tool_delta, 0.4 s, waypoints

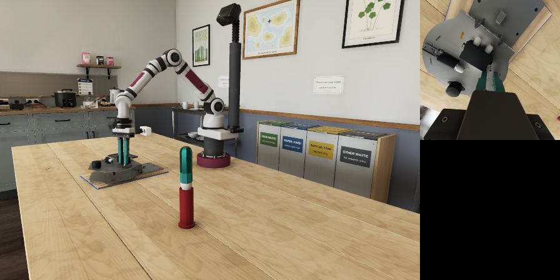R -357 297 1070, -3 100 -9, 95 0 -32, 14. Camera 377, 0 19 98, 100 -1 0

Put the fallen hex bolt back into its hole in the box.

R502500509500500499500
